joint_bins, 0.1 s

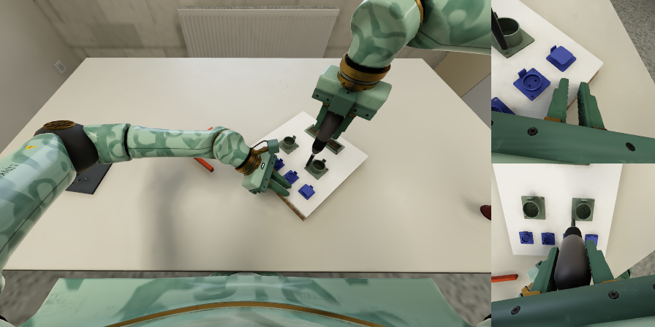R joints 117 46 -100 116 -112 105 -109, 453 -187 210, 0 0 -100, -57 -82 0, 34. L joints 79 20 -98 99 -83 40 -63, 373 -110 55, -28 -76 -59, -94 34 0, 14. Torso joints 251. Base. Head 0 58. Camera 173 0 510, 53 0 -85, 0 -100 0

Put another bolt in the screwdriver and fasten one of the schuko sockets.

128 128 128 128 128 128 128 0 134 136 128 137 128 131 137 28 128 128 128 128 128 128
